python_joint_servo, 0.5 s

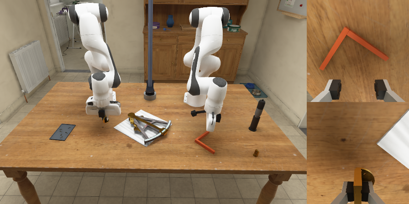R joints -44 3 57 161 -9 17 22, 418 -266 98, 0 -1 -100, 1 100 -1, 8. L joints 28 7 -24 148 11 27 -109, 497 342 117, -3 -3 -100, -98 21 2, 46. Camera 1387 28 822, -85 0 -53, -1 100 1
right.servo_j([-0.765, 0.046, 0.990, 2.816, -0.148, 0.301, 0.377])
right.gripper.move(0.008)
left.servo_j([0.483, 0.124, -0.428, 2.585, 0.190, 0.478, -1.899])
left.gripper.move(0.046)

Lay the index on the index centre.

right.servo_j([-0.421, -0.132, 1.106, 2.893, 0.373, 0.329, -0.254])
right.gripper.move(0.005)
left.servo_j([0.278, 0.267, -0.447, 2.397, 0.248, 0.537, -2.637])
left.gripper.move(0.041)
